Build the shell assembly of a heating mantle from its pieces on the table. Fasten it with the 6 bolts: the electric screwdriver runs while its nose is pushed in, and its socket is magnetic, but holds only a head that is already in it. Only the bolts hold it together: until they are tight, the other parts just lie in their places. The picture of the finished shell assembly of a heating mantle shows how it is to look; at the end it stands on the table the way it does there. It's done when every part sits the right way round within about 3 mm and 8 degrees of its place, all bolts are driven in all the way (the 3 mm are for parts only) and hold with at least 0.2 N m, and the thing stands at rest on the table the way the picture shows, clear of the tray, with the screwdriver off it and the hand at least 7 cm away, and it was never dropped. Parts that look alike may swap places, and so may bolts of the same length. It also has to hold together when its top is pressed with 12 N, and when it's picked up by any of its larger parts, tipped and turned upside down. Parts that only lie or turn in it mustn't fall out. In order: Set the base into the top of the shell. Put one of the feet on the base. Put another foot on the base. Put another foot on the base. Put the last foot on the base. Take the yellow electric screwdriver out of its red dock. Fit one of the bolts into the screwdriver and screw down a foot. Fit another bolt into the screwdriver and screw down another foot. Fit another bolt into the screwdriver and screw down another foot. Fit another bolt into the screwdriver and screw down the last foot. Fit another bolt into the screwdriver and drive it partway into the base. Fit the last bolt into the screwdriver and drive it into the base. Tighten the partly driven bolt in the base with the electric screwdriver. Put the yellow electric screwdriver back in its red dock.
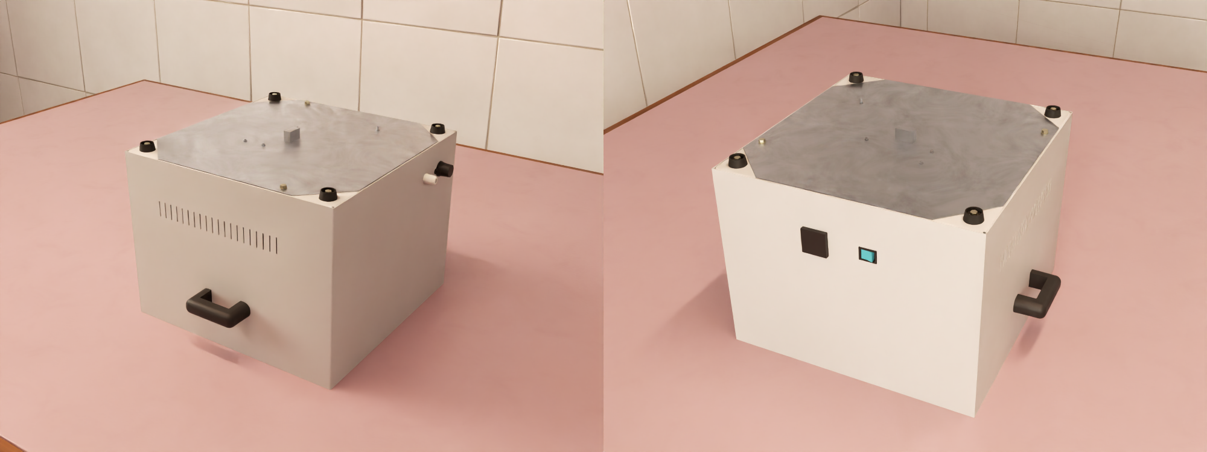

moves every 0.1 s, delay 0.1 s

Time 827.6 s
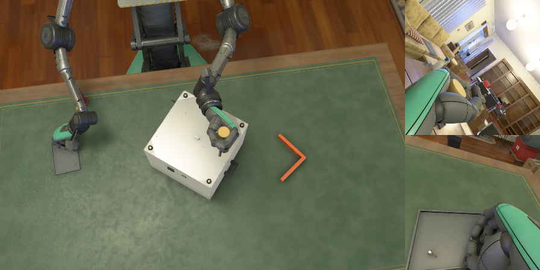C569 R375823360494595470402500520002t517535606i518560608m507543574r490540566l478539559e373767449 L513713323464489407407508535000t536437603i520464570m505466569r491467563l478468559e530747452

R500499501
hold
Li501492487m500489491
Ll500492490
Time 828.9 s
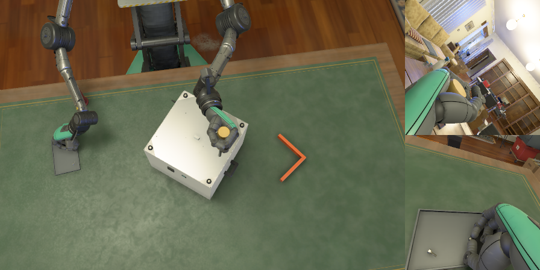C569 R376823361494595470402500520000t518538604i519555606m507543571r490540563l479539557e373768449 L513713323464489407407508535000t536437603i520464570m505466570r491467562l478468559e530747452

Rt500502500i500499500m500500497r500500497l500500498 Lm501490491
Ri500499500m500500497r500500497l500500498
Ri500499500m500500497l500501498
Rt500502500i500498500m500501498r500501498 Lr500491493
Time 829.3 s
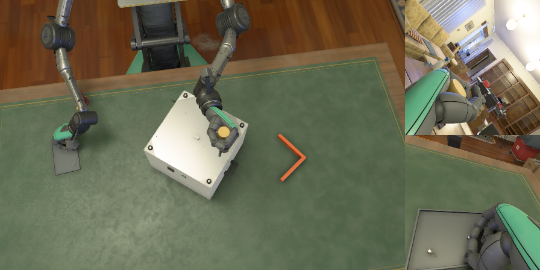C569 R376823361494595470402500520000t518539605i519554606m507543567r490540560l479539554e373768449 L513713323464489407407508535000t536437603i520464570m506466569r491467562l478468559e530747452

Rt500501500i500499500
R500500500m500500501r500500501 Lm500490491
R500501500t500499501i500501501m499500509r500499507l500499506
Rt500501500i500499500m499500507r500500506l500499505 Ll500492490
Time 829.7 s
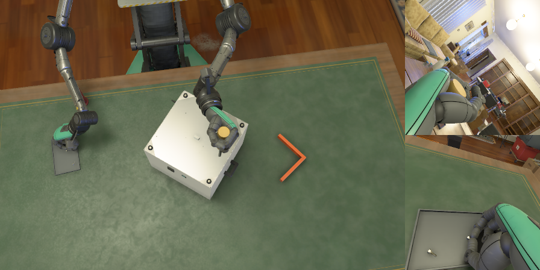C569 R376823361494595470402500520000t518540605i519554607m507544565r491541559l479540553e373768449 L513713323464489407407508535000t536437603i520464570m506466569r491467563l478468559e530747452

R500501501t500502499i500498499m500500502r499501501l500500502 Lm499490491
Rm500500497r500500497l500500498
Rr500500497
Rm500500497r500500497l500501498
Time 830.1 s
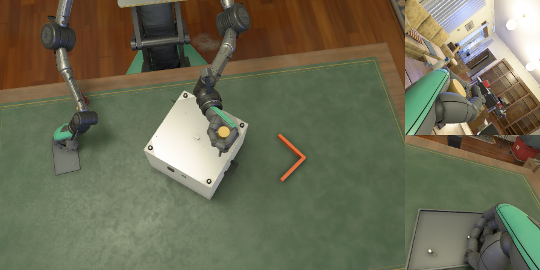C569 R376823361494595470402500520000t518540605i519554606m506543570r490540562l479539556e373768449 L513713323464489407407508535000t536437603i520464570m505466569r491467563l478468559e530747452

R500500501i500498500m500500497r500500497l501501498
Rm500500497r500501497
Rm500500497l500501498
Rm500501498
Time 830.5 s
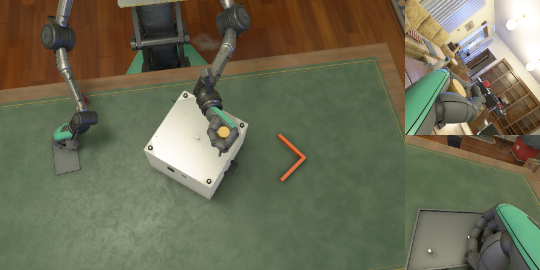C569 R376823361494595470402500520000t518540605i519553607m506544566r490541559l479540554e373768449 L513713323464489407407508535000t536437603i520464570m505466569r491467563l478468559e530747452

Rt500503499r499501499
Re512512505
R499499500
R500495501t500502499
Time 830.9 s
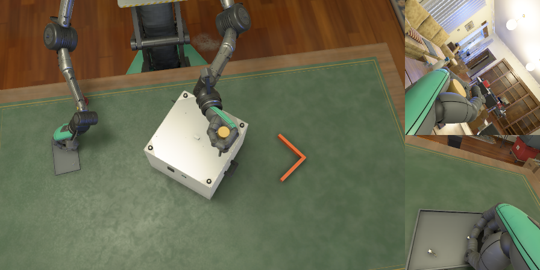C569 R376823361494595470402500520000t518540605i519553607m506544565r490542558l479541553e374769450 L513713323464489407407508535000t536437603i520464570m505466569r491467563l478468559e530747452

R499492500
R500490500m500500501
R500491500 Li501492486
Rr500500501 Lm500490491
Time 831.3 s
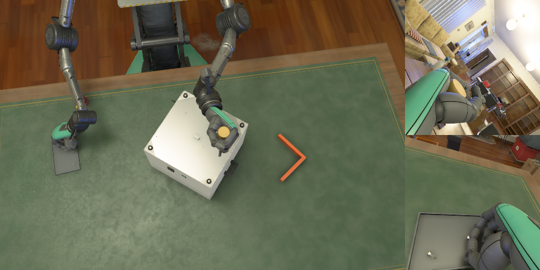C569 R376820361494595470402500520000t518540605i519553607m506544565r490542558l478541553e375770451 L513713323464489407407508535000t536437603i520464570m505466569r491467563l478468559e529747452

R500498500
Rl500500501
Lr499491492
hold
Rm500500501
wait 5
R500499501 L500497501
R500498501 L500492501
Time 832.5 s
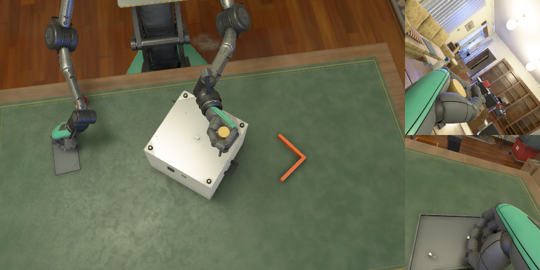C569 R376820360494595470402500520000t518540605i519553607m506544566r490542559l478541553e375770451 L513713323464489407407508535000t536437603i520464570m505466569r490467562l478468559e530747452

R499497501 L499485504
R499494501t500502500 L497480517
R500492501 L495480532r500491493
R500490501 L495488543
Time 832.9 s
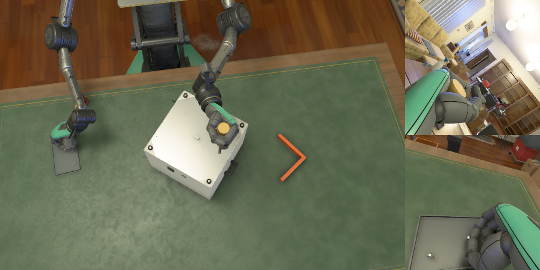C569 R375819360494595470402500520000t518540605i519553607m506544566r490542559l478541553e374770451 L512708325464489407407508535000t536437603i520464570m505466569r490467562l478468559e531747452

R500490501t500502499i501497498 L495496547
R500491500 L494500549m501489491e524519521
R500492500 L493499549
R500492500 L491500550
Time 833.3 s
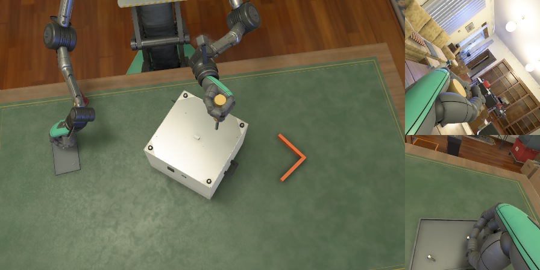C569 R376815361494595470402500520000t518541606i519553607m506544566r490542559l478541553e373769450 L509705347464489407407508535000t536437603i520464570m506466569r491467563l478468559e543756462

R500491500 L491500550
R500491500 L493500550e517511520
R500491500 L494500549m500490491
R500491500 L494500549
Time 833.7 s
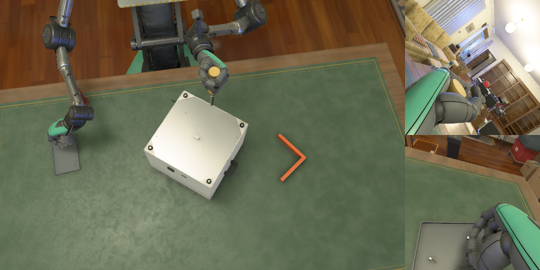C569 R376811360494595470402500520000t518541606i519553607m506544566r490542559l478541553e373769450 L506705368464489407407508535000t536437603i520464570m506466569r491467563l478468559e549761471

R500491501 L493500548
R499493501 L494499544m499489491e511504515
R499494501 L495499537
L496499526
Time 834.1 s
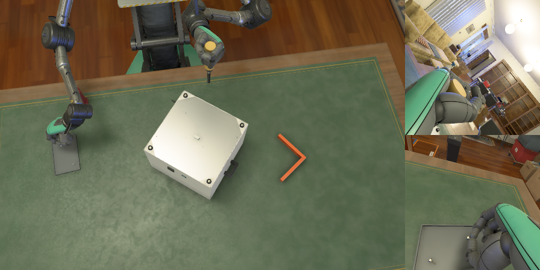C569 R376808361494595470402500520000t518541606i519553607m506544566r490542559l478541553e372768450 L503706385464489407407508535000t536437603i520464570m506466569r491467563l478468559e552764476

R501497500 L498500516l500493490
L499499507
R500499500
hold
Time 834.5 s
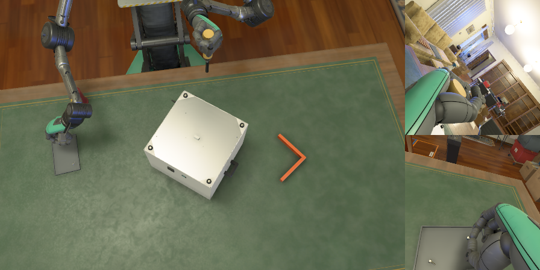C569 R376807361494595470402500520000t518541606i519553607m506544566r490542559l478541553e372768449 L502705393464489407407508535000t536437603i520464570m505466570r491467563l478468559e554765479

hold
hold
B500498500
B500492500
B500482500
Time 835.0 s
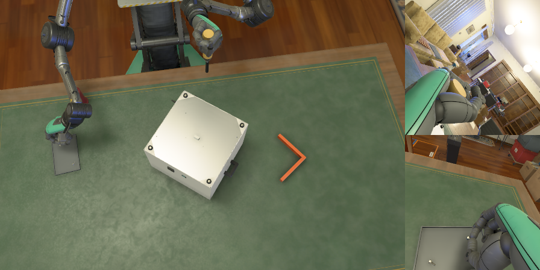C569 R375807360494595470402500520000t518541606i519553607m506544566r490542559l478541553e371768449 L502706393464489407407508535000t536437603i520464570m505466570r491467563l478468559e552765479

Ri500497499 L496499500 B500471500
Ll501492490 B500461500
Li502492487m500490491 B500453501
B500447501
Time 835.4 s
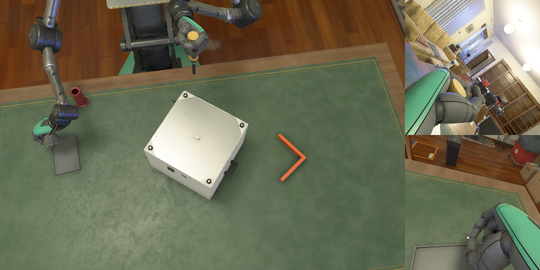C569 R359807358494595470402500520000t518540606i519553608m506544566r490542559l478541553e356768447 L486706390464489407407508536000t536437603i520464570m505466570r491467563l478468559e537765476

B500443500
B500441500
B500441501
B500442501
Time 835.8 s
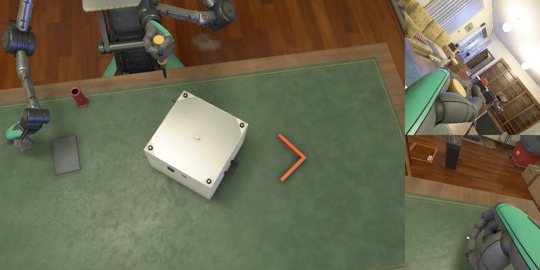C569 R336807354494595470402500520000t518540606i519553608m506544566r490542559l478541553e332768443 L462706386464489407407508535000t536437603i520464570m506466569r491467563l478468559e514765473

B500447500
B500453500
Li501492487 B500462500
B500471500
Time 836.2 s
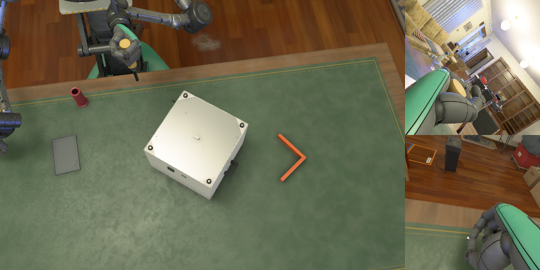C569 R316807351494595470402500520000t518540606i519553608m506544566r490542559l478541553e313768440 L442706383464489407407508535000t536437603i520464570m506466569r491467563l478468559e494765470

Rt501502499 B500482500
hold
hold
hold
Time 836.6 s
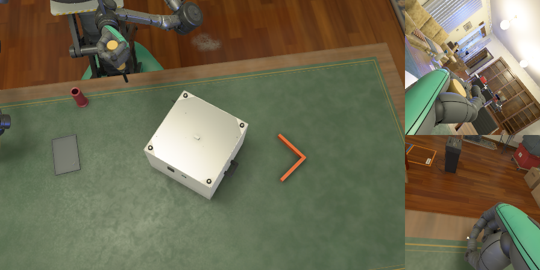C569 R311807350494595470402500520000t518540606i519553608m506544566r490542559l478541553e308768439 L438706383464489407407508535000t536437603i520464570m506466569r491467563l478468559e489765469

hold
hold
hold
hold
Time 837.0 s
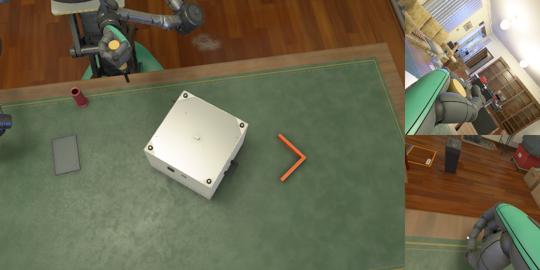C569 R311807350494595470402500520000t518540606i519553608m506544566r490542559l478541553e308768439 L438706383464489407407508535000t536437603i520464570m506466569r491467563l478468559e489765469

Lr499492492
hold
hold
Ll500492490
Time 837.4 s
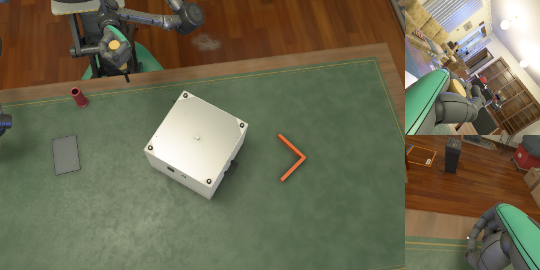C569 R312807350494595470402500520000t518540606i519553608m506544566r490542559l478541553e308768439 L438706383464489407407508535000t536437603i520464570m506466569r490467562l478468559e489765469

hold
Li501492486
Lr500491493
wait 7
R502497501500499500500 L499498500
R505494503500497500500 L499496500501500501500
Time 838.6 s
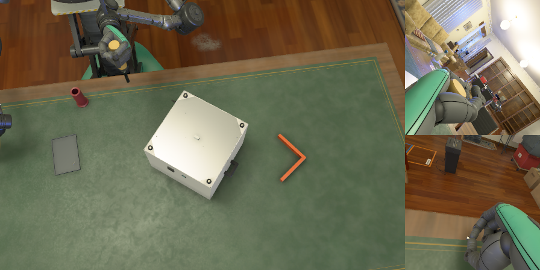C569 R312807350494595470402500519000t518540606i519553608m506544566r490542559l478541553e308768439 L438705383464489407407508535000t536437603i520464570m505466569r491467562l478468559e489765469

R513496508499489500500 L497509500501499506500
R523502515499480499500 L495532500502497513500
R530507520499474499500 L490547498502496519500
R532508521499472498500 L485547495502495521500e472527507
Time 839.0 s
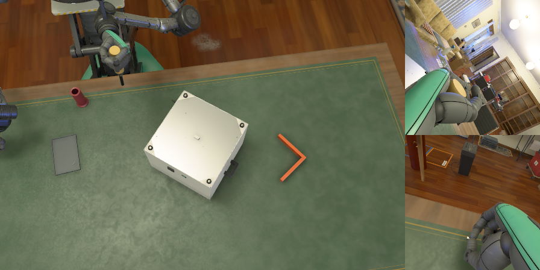C569 R321807356503595468400501494000t518540606i519553608m506544566r490542559l478541553e302771446 L436716382469485406406492532000t536437603i520464570m505466569r491467562l478468559e483772471

R533508521499471498500 L486548495502495520500
R533508521499471498500 L492552498503495520500
R533508521498471499500e478497520 L496555500503496521500e483522521
R533506520498472498500 L497553501502496521500
